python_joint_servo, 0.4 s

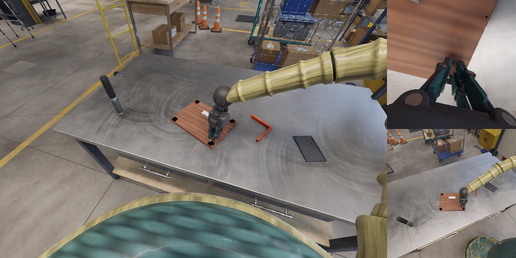R joints 111 24 53 113 105 55 -73, 621 3 38, -9 5 -99, -51 -86 0, 13. Torso joints 580. Camera 126 14 664, 63 12 -77, 19 -98 0
arm.servo_j([1.942, 0.411, 0.920, 1.967, 1.841, 0.965, -1.283])
arm.gripper.move(0.013)
torso.move(0.580)

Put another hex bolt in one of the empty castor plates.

arm.servo_j([2.036, 0.454, 0.866, 2.030, 1.787, 0.968, -1.071])
arm.gripper.move(0.012)
